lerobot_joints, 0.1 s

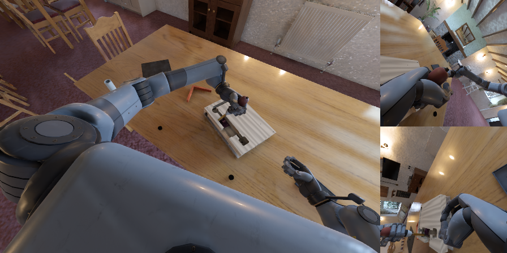R joints -49 53 11 124 131 -29 27, 360 -286 121, 35 94 1, 77 -29 -56, 0, tips 18 39 107, 24 50 109, 6 43 72, -13 41 64. L joints 53 27 -51 69 136 -87 11, 438 -56 210, -97 -24 -3, -24 93 28, 0, tips 38 -59 105, 24 -37 70, 6 -36 69, -13 -33 63. Torso joints 672. Base. Head 21 62. Camera 110 22 647, 44 17 -88, 36 -93 0
{"right_j1.pos": -48.7, "right_j2.pos": 52.5, "right_j3.pos": 10.6, "right_j4.pos": 123.9, "right_j5.pos": 130.9, "right_j6.pos": -29.1, "right_j7.pos": 27.5, "right_grip.pos": 0, "right_thumb_x.pos": 17.6, "right_thumb_y.pos": 39.2, "right_thumb_z.pos": 107.4, "right_index_x.pos": 24.2, "right_index_y.pos": 50.0, "right_index_z.pos": 108.7, "right_middle_x.pos": 5.6, "right_middle_y.pos": 43.5, "right_middle_z.pos": 72.4, "right_ring_x.pos": -13.2, "right_ring_y.pos": 40.6, "right_ring_z.pos": 64.2, "left_j1.pos": 52.5, "left_j2.pos": 27.0, "left_j3.pos": -51.3, "left_j4.pos": 68.7, "left_j5.pos": 135.8, "left_j6.pos": -87.4, "left_j7.pos": 10.6, "left_grip.pos": 0, "left_thumb_x.pos": 38.2, "left_thumb_y.pos": -59.1, "left_thumb_z.pos": 104.7, "left_index_x.pos": 24.1, "left_index_y.pos": -36.8, "left_index_z.pos": 69.7, "left_middle_x.pos": 5.6, "left_middle_y.pos": -35.8, "left_middle_z.pos": 69.1, "left_ring_x.pos": -12.5, "left_ring_y.pos": -32.8, "left_ring_z.pos": 63.0, "t1.pos": 672.1, "forward.pos": 0.0, "left.pos": 0.0, "turn_left.pos": 0.0, "pan.pos": 21.0, "tilt.pos": 62.2}

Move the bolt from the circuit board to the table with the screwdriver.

{"right_j1.pos": -48.7, "right_j2.pos": 52.6, "right_j3.pos": 10.5, "right_j4.pos": 123.9, "right_j5.pos": 130.9, "right_j6.pos": -29.0, "right_j7.pos": 27.5, "right_grip.pos": 0, "right_thumb_x.pos": 17.8, "right_thumb_y.pos": 39.6, "right_thumb_z.pos": 107.2, "right_index_x.pos": 24.2, "right_index_y.pos": 49.6, "right_index_z.pos": 108.4, "right_middle_x.pos": 5.6, "right_middle_y.pos": 43.5, "right_middle_z.pos": 71.8, "right_ring_x.pos": -13.2, "right_ring_y.pos": 40.6, "right_ring_z.pos": 64.3, "left_j1.pos": 52.6, "left_j2.pos": 27.0, "left_j3.pos": -51.3, "left_j4.pos": 68.6, "left_j5.pos": 135.7, "left_j6.pos": -87.5, "left_j7.pos": 10.5, "left_grip.pos": 0, "left_thumb_x.pos": 37.2, "left_thumb_y.pos": -62.4, "left_thumb_z.pos": 103.2, "left_index_x.pos": 21.1, "left_index_y.pos": -44.8, "left_index_z.pos": 56.7, "left_middle_x.pos": 8.6, "left_middle_y.pos": -46.8, "left_middle_z.pos": 59.1, "left_ring_x.pos": -9.5, "left_ring_y.pos": -43.7, "left_ring_z.pos": 52.9, "t1.pos": 672.0, "forward.pos": 0.0, "left.pos": 0.1, "turn_left.pos": 0.0, "pan.pos": 21.0, "tilt.pos": 62.2}
